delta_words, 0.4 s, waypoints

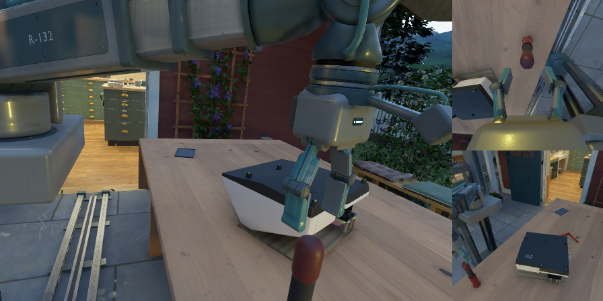R 118 139 280, 0 100 0, -82 0 -58, 60. Base. Camera 1163, 3 26 96, 100 -10 0

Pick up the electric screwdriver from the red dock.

R right 2 down 89 near 2
